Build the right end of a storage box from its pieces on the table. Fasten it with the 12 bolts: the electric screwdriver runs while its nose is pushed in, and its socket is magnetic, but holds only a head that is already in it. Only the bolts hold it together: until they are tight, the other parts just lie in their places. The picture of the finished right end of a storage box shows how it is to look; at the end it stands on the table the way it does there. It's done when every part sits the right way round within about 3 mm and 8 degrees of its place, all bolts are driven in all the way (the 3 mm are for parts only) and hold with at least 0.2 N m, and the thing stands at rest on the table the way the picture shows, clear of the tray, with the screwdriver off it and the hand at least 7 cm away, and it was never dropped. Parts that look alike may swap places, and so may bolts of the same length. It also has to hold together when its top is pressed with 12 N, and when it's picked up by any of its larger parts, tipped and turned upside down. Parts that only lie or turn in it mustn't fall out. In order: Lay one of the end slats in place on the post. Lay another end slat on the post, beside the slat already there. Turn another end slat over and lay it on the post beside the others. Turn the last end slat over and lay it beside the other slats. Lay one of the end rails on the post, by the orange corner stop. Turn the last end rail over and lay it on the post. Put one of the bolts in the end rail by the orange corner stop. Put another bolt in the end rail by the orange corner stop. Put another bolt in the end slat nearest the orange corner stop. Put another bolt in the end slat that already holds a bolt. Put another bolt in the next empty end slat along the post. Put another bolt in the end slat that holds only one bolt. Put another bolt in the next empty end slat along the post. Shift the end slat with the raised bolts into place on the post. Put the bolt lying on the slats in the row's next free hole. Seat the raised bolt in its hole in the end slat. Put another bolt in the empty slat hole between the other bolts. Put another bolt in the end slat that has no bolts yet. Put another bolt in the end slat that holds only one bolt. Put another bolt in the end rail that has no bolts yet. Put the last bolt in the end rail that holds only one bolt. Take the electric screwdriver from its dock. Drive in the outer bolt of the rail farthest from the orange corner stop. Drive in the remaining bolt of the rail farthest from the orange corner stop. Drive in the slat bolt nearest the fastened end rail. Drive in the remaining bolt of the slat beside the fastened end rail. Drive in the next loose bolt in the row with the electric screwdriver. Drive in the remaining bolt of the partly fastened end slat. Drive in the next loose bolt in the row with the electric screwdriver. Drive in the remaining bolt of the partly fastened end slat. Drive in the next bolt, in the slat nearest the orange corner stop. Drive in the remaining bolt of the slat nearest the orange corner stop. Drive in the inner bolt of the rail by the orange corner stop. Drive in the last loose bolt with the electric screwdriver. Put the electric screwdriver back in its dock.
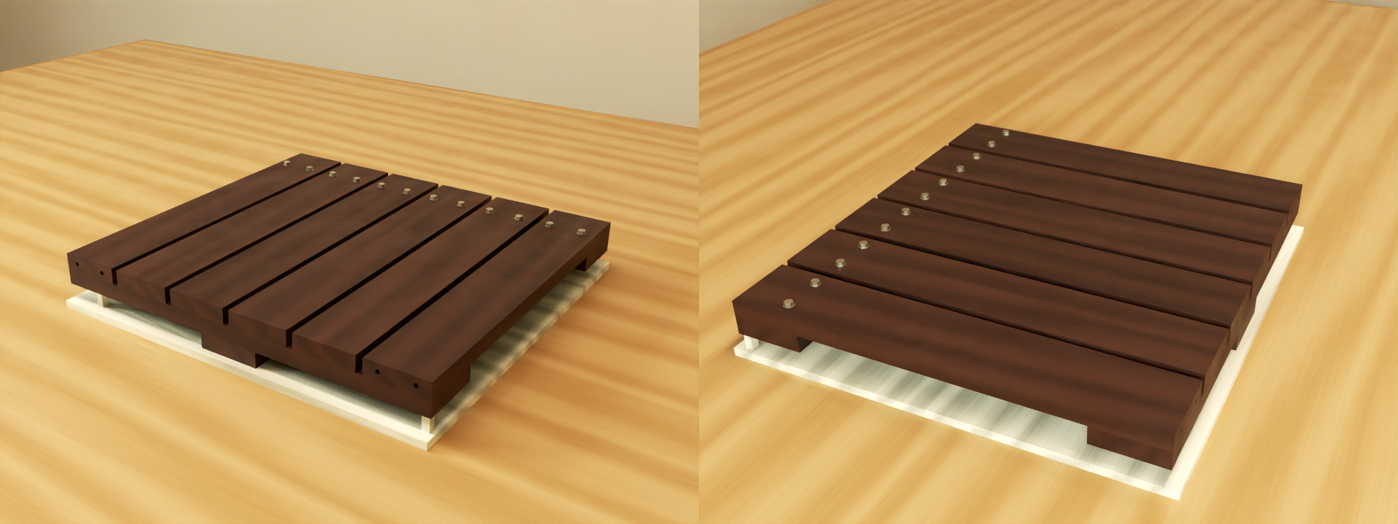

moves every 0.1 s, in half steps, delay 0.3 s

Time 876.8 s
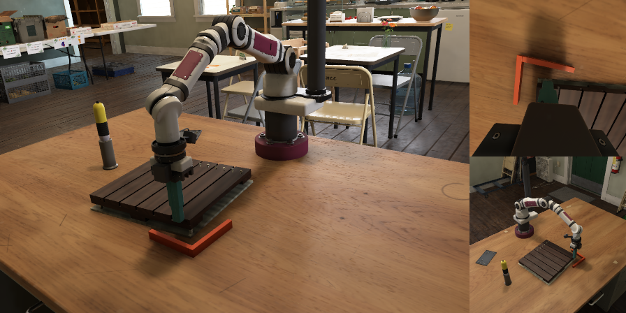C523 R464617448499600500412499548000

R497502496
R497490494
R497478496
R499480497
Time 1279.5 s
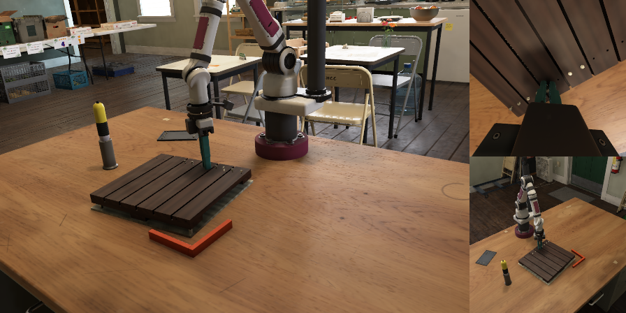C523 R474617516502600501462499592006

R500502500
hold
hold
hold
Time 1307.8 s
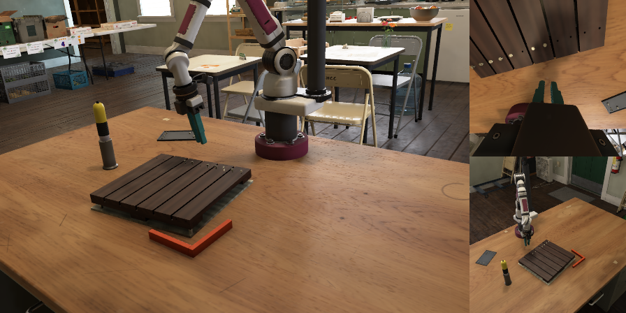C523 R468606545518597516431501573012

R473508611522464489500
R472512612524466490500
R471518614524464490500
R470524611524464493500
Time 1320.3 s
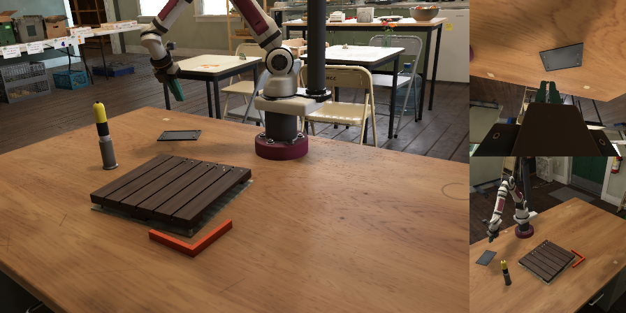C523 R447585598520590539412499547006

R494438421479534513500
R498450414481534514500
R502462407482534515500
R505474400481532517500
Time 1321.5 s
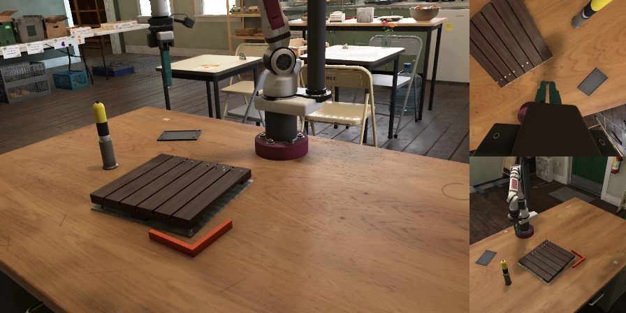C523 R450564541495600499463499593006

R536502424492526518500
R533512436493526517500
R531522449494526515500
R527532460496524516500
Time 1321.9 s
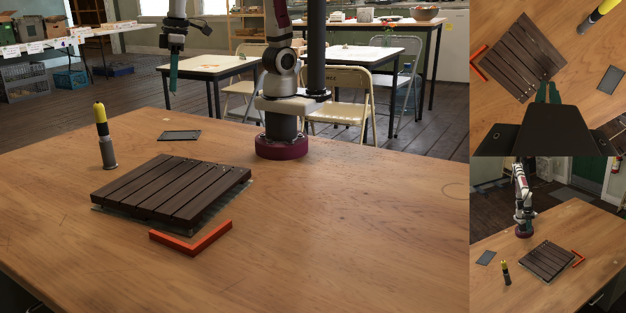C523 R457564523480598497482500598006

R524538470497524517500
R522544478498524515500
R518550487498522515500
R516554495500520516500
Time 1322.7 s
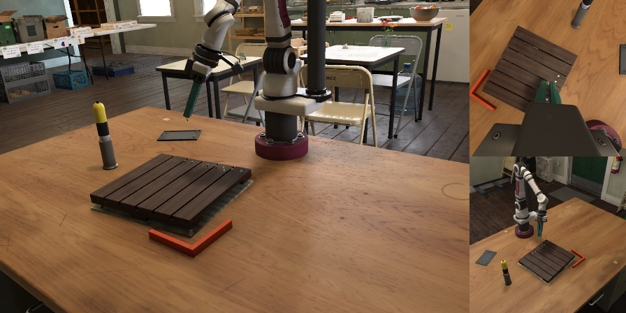C523 R465581513457590506516501599006

R513568514502522513500
R510570515504524514500
R508572514503524515500
R508576514505522516500
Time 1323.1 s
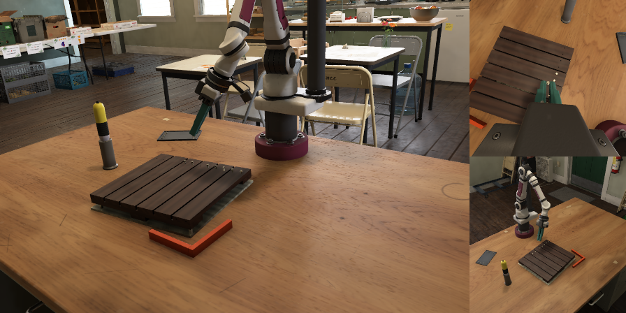C523 R468595516450585515530501595006

R507566513505518512500
R503546506502512505500
R502526501
hold
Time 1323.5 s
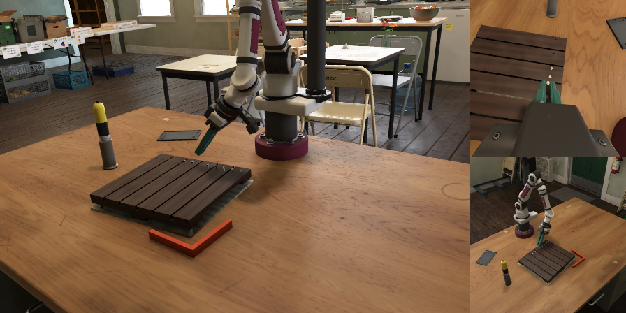C523 R469610519444578527544501590006

hold
hold
hold
hold
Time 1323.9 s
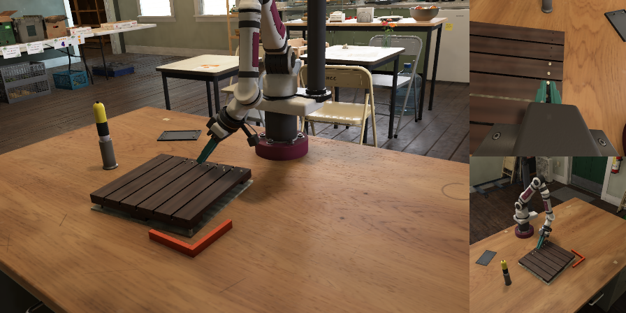C523 R469613519444578528546501589006

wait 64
R502502501
R503502499
hold
R501502498
R498504499
hold
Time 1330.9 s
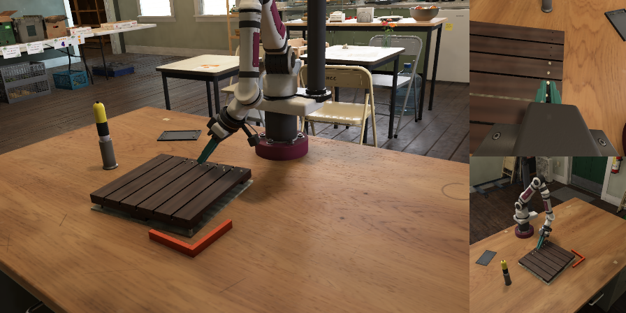C523 R470613519444578528546501589006

R497502501
R496504503
R498504503
R503500504
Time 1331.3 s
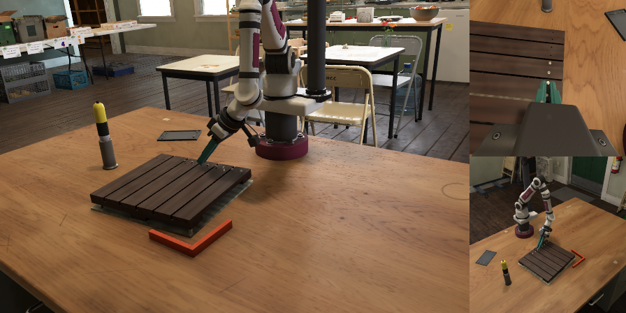C523 R470613519444578528546501589006

R503500502
R501500498
hold
hold
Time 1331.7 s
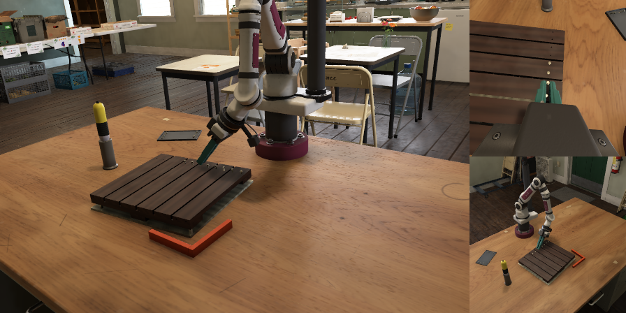C523 R470614519444578527546502589006

hold
hold
hold
hold
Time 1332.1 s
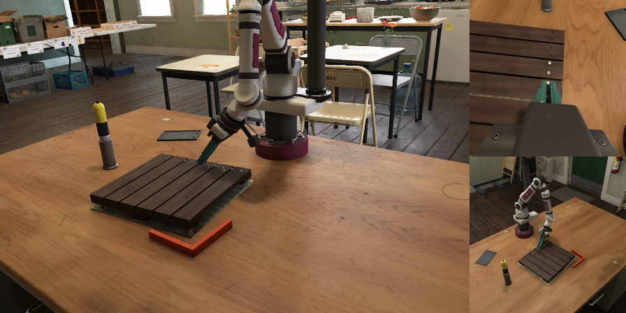C523 R470614519444578528546501589006

hold
hold
R500502500
R500504500
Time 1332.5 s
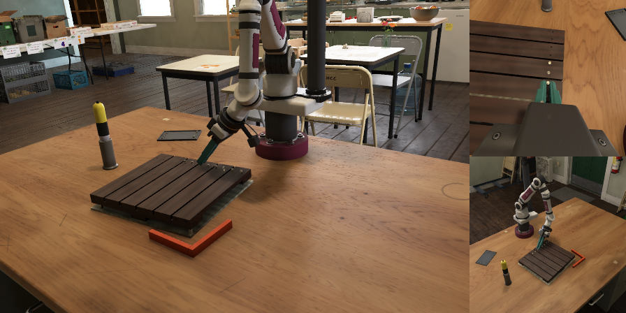C523 R470614519444578528546501589006

R498504499500500500514
R498502499500500500506
hold
hold
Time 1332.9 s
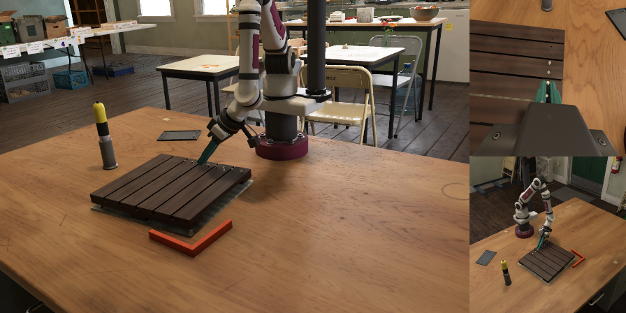C523 R470614519444578528546501589006

hold
hold
hold
hold
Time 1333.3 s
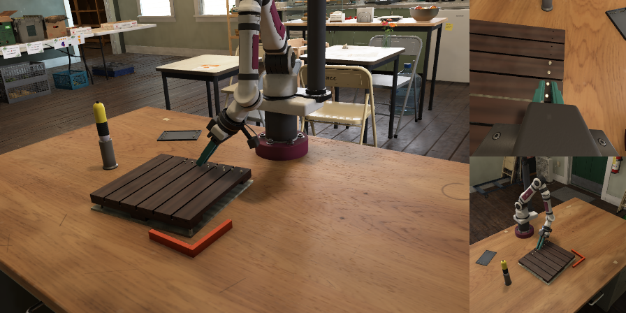C523 R469614519444578528546501589012

hold
hold
hold
hold
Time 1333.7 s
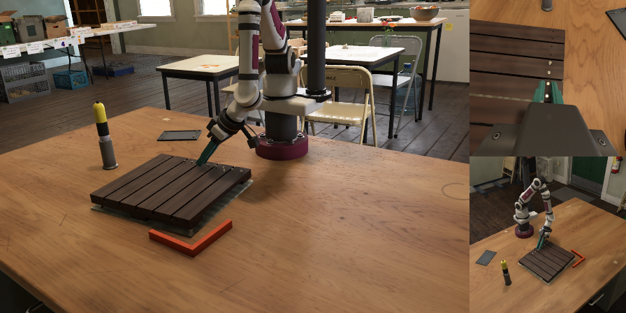C523 R470614519444578528546501589012

hold
hold
hold
hold
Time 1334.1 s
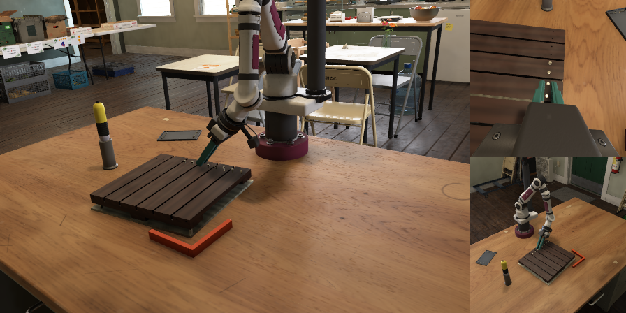C523 R470614519444578528546501589012

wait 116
R500490500
R500476500499502497500
R488462509494508490500
R469452522489516482500
R453452535488520477500
R443456544486522476500
R444464556483524477500
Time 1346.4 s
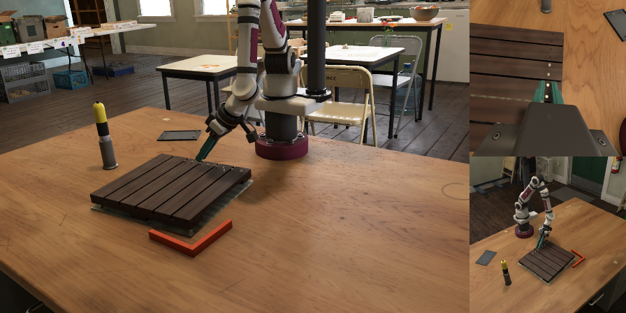C523 R468609520449582527549502587012

R451472564481524476500
R463480574481524476500
R473484581480524478500
R479488587479524479500
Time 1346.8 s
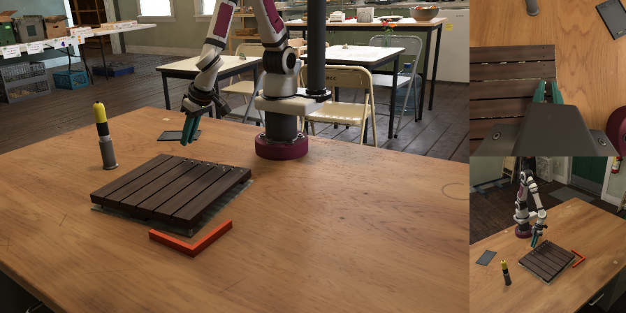C523 R457600530469592523563502578012

R483492591479524479500
R488494596479524479500
R491496598478524481500
R495500600478524481500
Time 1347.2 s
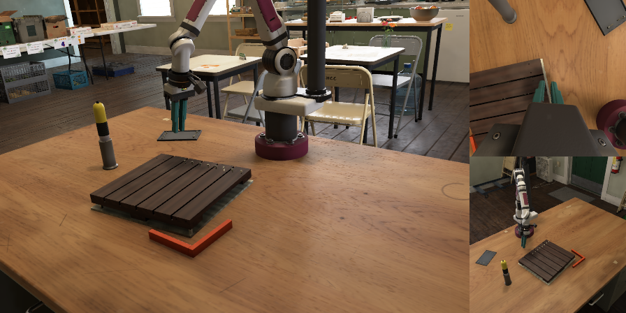C523 R451597546488599511575502566012

R497506599476524482500
R497508599475524484500
R497510599475526484500
R497512595475526484500
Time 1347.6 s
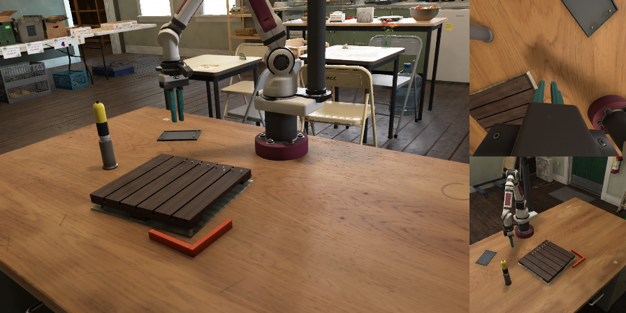C523 R449596566502600494585501553012

R499516589474524485500
R503522584473524487500
R506528584472524489500
R511536582471524491500
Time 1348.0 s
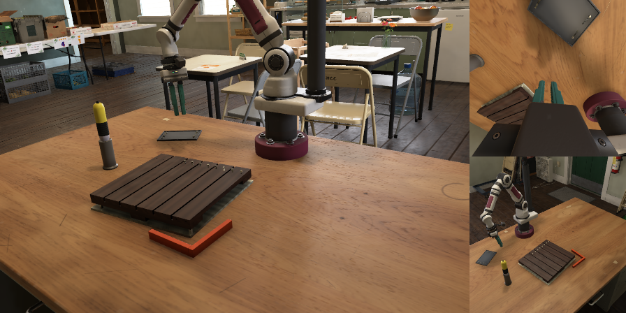C523 R448598586510596473593501537012

R515544579470524492500
R521554573472524493500
R525562566471524495500
R523566557472522496500
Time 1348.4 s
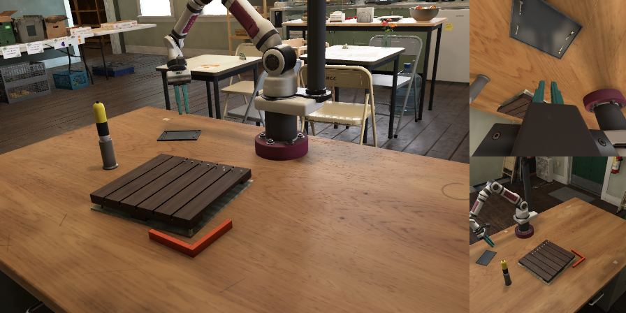C523 R450604603510587452598500521012

R522564547474520497500
R516554529483514497500
R508542511492508498500
R502526501
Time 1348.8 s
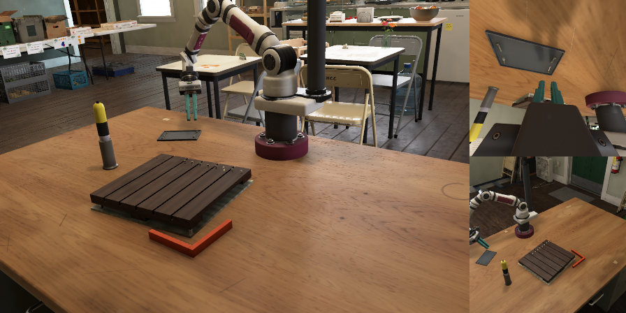C523 R454616616503575433600500505012

hold
hold
hold
hold
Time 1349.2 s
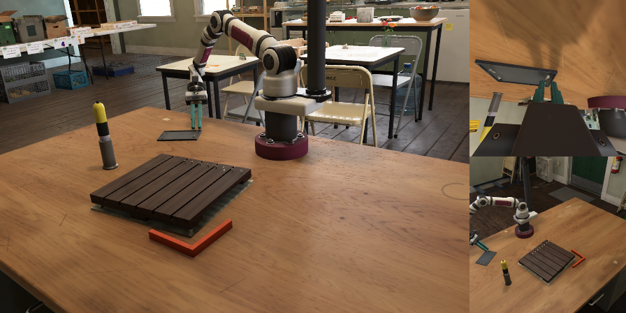C523 R455623619500570429600499500012

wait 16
R500502500
R500506500500498500500
R498510499500496500500
R496508500
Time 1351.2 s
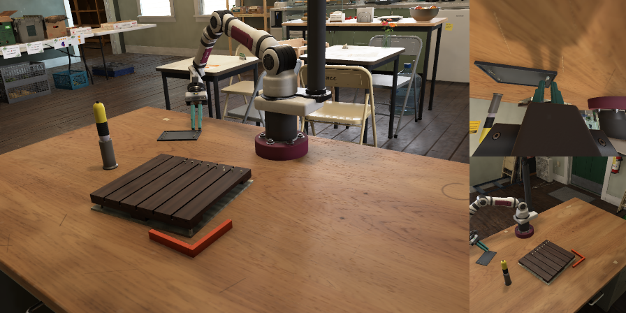C523 R455623619500571429600499500012

R493506501
R490502501
R490500501
R493500501
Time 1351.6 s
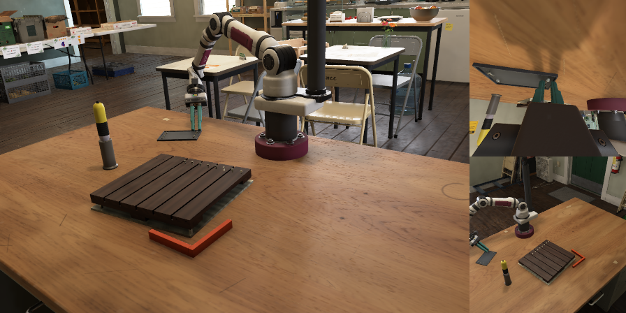C523 R455624619502571429600499501012

R493500501
R496500500
hold
hold
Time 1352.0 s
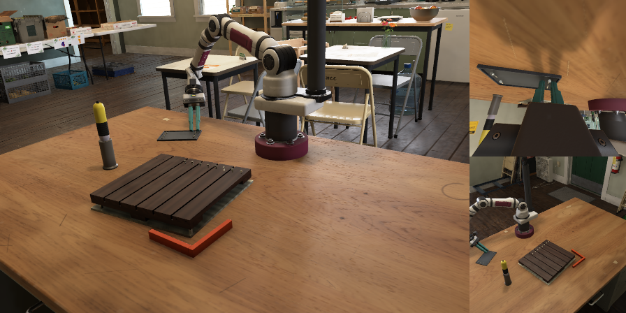C523 R453625619502571429600499501012

hold
hold
hold
hold
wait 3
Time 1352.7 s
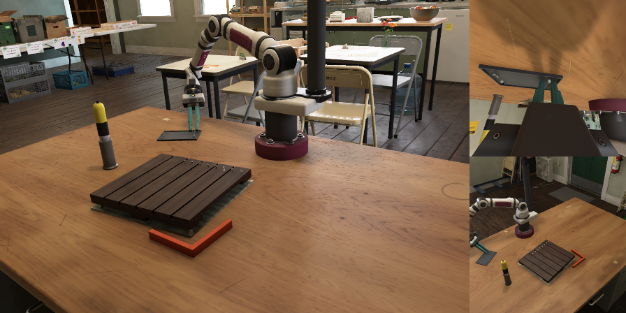C523 R453625619501571429600499501012

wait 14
R502502501500502500500
R503502502500506500500
R504504500500508500500
R503506499
R501508498
hold
hold
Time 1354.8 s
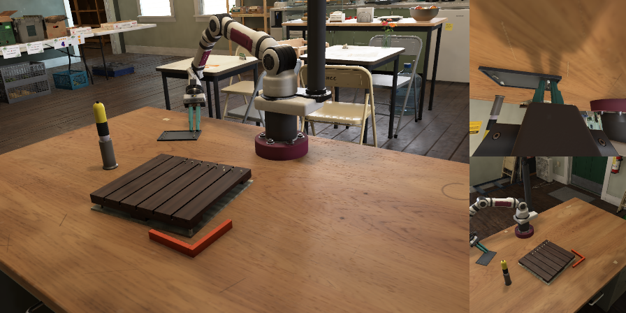C523 R453625619499571429600499498012

R500504500500500500488
hold
hold
hold
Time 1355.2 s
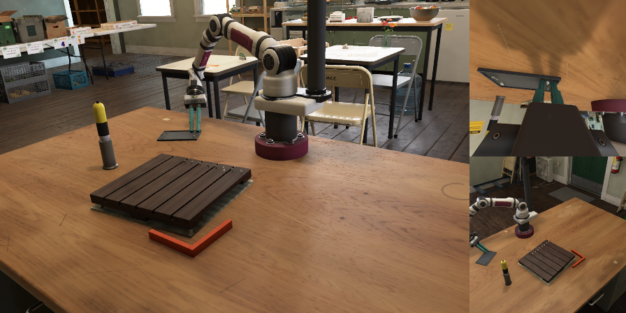C523 R453625619499570429600499497011

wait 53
R501496498
R500484500503500499500
R494470490512500500500
R486458472521498500500
R477454451531498499500
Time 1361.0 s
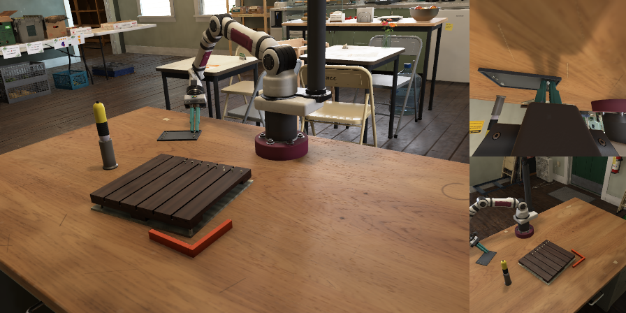C523 R453625619498571429600499497006

R468456434535498499500
R463458422538498498500
R465458419537496500500
R467462415538496501500
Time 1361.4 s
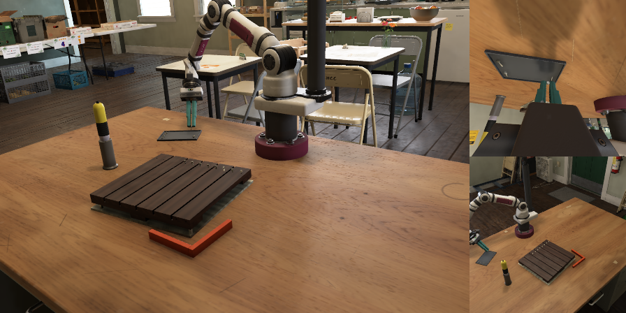C523 R450617612499582442600500498006

R472468411538498501500
R479476410537498500500
R485482412534498501500
R488488415534498501500
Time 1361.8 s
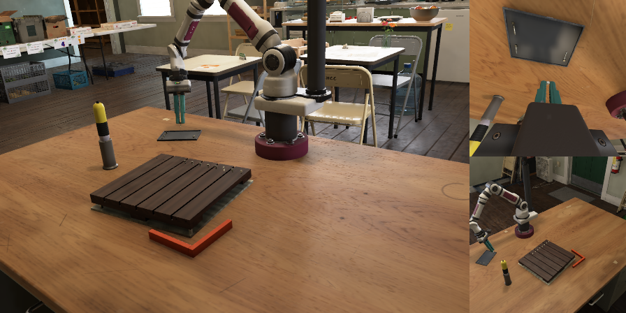C523 R443609595500595468600500500006

R493492418532498500500
R497496418530498500500
R500498418531498501500
R504502415531498501500
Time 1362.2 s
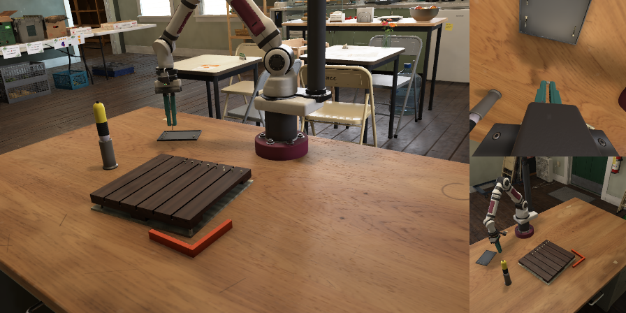C523 R440606578500600493600500501006

R510506409534498501500
R516508406537498500500
R524508404538498501500
R532508406537498503500
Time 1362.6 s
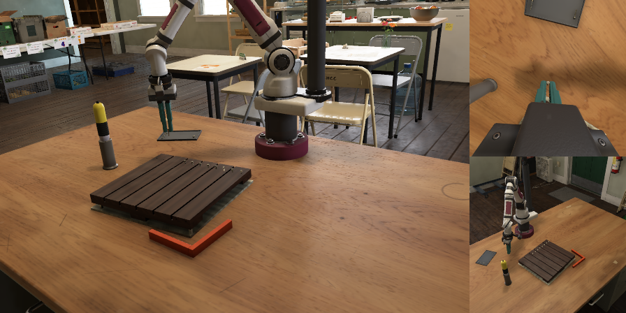C523 R441606561500599516600500502006

R538508407537498503500
R538510416536500502500
R532514426532500500500
R522520448525500500500
